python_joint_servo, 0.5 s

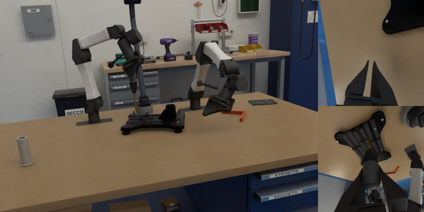R joints 58 -10 85 80 90 -1, 195 -83 1005, 22 35 -91, -86 51 0, 37. L joints -3 32 81 56 52 49, 481 189 860, 18 -61 -78, -69 48 -53, 12. Camera 1686 -300 1251, -94 22 -26, 24 97 -6
right.servo_j([1.013, -0.178, 1.489, 1.405, 1.567, -0.018])
right.gripper.move(0.037)
left.servo_j([-0.046, 0.555, 1.414, 0.985, 0.911, 0.859])
left.gripper.move(0.012)

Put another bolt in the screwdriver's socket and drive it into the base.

right.servo_j([1.031, -0.189, 1.563, 1.371, 1.571, -0.003])
right.gripper.move(0.027)
left.servo_j([-0.254, 0.614, 1.321, 1.038, 1.007, 0.615])
